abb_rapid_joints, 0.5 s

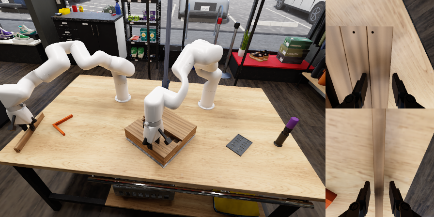R joints -15 51 -43 84 38 59 -78, 499 -783 50, 1 0 -100, 19 -98 0, 36. L joints 37 34 -6 88 4 58 86, 577 -4 117, 0 0 -100, 82 -57 0, 46. Camera 1147 87 807, -78 -7 -63, -11 99 3
T_ROB_R: MoveAbsJ [-15.3,51.4,-42.5,84.2,38.1,59.5,-77.6], vmax, fine, tool0;
T_ROB_R: g_MoveTo 35.7;
T_ROB_L: MoveAbsJ [37.3,34.2,-5.7,88.1,3.9,57.7,86.2], vmax, fine, tool0;
T_ROB_L: g_MoveTo 46.2;

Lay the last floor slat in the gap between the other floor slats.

T_ROB_R: MoveAbsJ [-15.5,51.7,-42.2,84.4,38.3,58.8,-77.8], vmax, fine, tool0;
T_ROB_R: g_MoveTo 0.0;
